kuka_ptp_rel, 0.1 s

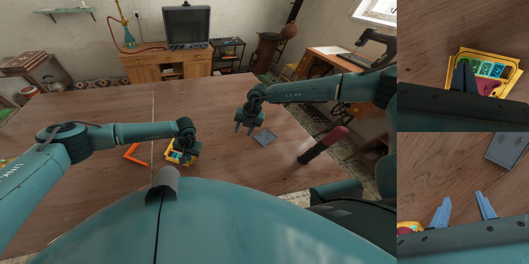R joints 94 53 -121 96 -90 62 74, 460 -304 88, 0 0 -100, -53 -85 0, 48. L joints 69 8 -100 85 -110 76 -130, 404 -29 30, 0 0 -100, 51 86 0, 2. Torso joints 416. Base. Camera 104 -15 579, 62 -12 -77, -20 -98 0

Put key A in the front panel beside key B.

R: PTP_REL {A1 -0.02, A2 -0.02, A3 0.00, A4 -0.05, A5 0.03, A6 0.00, A7 -0.03}
L: PTP_REL {A1 -0.10, A2 0.03, A3 -0.08, A4 -0.03, A5 -0.08, A6 -0.10, A7 0.00}
L: GRIP(0.0)
